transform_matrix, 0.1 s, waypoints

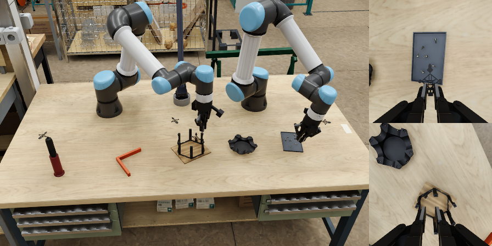R 448 77 165, 2 0 -100, 84 -54 2, 18. L 470 554 86, -15 -16 -98, 11 98 -18, 13. Camera 1720 -78 1168, -79 4 -61, 6 100 -1
right matrix: 0.544 0.839 0.017 0.448 0.839 -0.544 -0.004 0.077 0.006 0.017 -1.000 0.165; gripper: 0.018
left matrix: -0.983 0.111 -0.147 0.470 0.134 0.978 -0.159 0.554 0.126 -0.176 -0.976 0.086; gripper: 0.013

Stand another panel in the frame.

right matrix: 0.648 0.761 0.010 0.456 0.755 -0.644 0.122 0.081 0.099 -0.071 -0.992 0.170
left matrix: -0.965 -0.233 -0.122 0.479 -0.181 0.925 -0.333 0.482 0.190 -0.300 -0.935 0.101; gripper: 0.010
